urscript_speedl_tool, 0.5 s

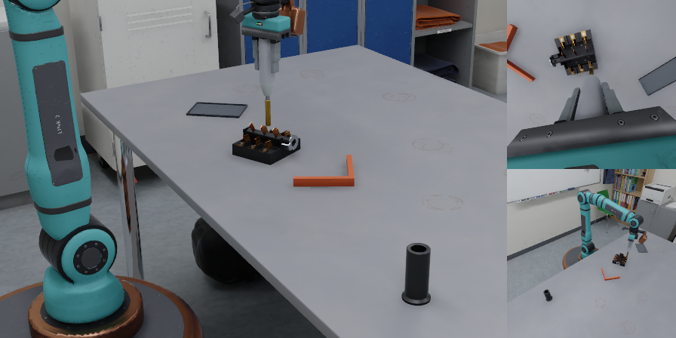R 12 569 1933, -1 100 0, -79 0 62, 37. Base. Camera 764, -1 40 92, 100 3 0

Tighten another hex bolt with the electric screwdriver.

speedl(in_tool([-0.022, -0.003, -0.016, 0.00, 0.00, 0.00]), a=5)
rq_move(255)
set_base([0.000, 0.000, 0.000])
